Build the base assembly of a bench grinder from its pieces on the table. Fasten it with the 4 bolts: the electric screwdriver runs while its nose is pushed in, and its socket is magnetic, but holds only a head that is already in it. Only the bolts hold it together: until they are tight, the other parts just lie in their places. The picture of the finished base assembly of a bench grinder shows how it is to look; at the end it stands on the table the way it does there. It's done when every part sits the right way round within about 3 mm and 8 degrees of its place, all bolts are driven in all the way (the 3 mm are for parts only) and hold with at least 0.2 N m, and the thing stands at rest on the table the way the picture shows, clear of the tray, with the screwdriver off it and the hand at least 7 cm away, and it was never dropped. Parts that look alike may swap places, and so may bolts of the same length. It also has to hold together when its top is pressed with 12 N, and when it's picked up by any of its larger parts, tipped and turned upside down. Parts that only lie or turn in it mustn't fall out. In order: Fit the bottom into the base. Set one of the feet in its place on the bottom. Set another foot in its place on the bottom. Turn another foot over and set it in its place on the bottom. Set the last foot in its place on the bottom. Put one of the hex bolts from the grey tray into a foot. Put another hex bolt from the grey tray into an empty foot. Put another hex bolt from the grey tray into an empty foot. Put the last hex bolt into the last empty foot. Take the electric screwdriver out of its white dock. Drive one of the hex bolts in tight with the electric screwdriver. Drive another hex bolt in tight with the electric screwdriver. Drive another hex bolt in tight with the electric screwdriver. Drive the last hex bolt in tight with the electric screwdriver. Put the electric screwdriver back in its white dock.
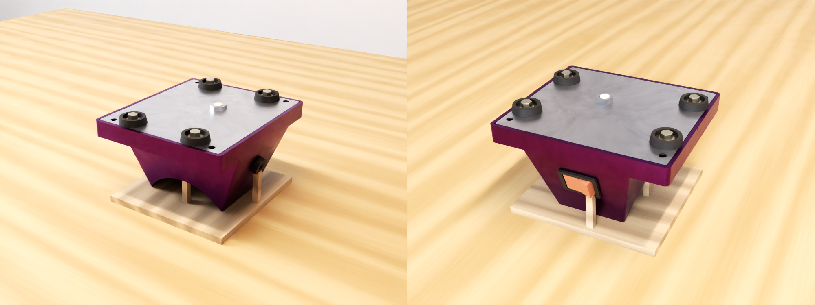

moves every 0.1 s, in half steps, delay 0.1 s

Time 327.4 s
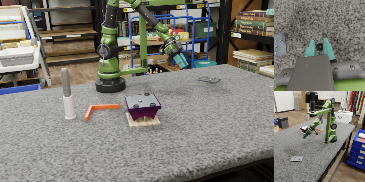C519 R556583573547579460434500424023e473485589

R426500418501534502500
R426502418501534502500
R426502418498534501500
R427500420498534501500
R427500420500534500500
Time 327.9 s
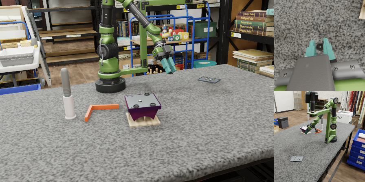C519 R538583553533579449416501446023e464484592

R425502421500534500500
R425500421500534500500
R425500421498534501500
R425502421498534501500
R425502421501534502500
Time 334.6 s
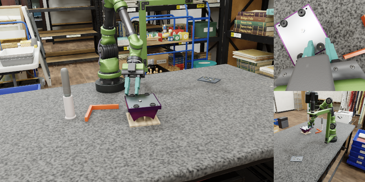C519 R489592502489579440402501519032e468486577

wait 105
R500498500
R500486500
R504474503500500500505
R513464514503498501500
R528466531506494499500
R550484554510492498500
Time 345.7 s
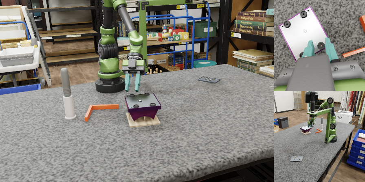C519 R491587503489580440402500518032e466485581

R565502571513492498505
R570512578513492498497
R570514578513492498500
R570516578513492498500
R570516578513490498500
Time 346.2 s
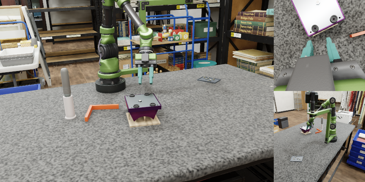C519 R507586521494585448401500511037e465484586

R570516578513490498500
R570516578513492500500
R570516578513492500500
R570516578513490498500
R570516578513490498500
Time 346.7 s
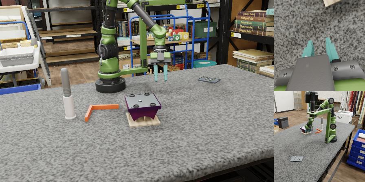C519 R525591542498591458400500503034e472485583

R568516578513492500500
R568516578513492500500
R570514578513492498500
R570514578511490499500
R568514578512490501500
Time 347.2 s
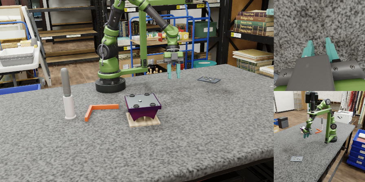C519 R544595563501595468400500495034e484489580

R568516578513492500500
R567516577513492500500
R567514577512490501500
R568514578512490501500
R570514578512492501500
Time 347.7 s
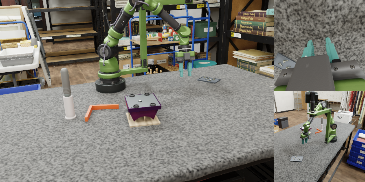C519 R562599584502598479401499487034e500498579

R570514578513492500500
R568514578513490500500
R568514578512490501500
R568514578512490501500
R565514576512492501500
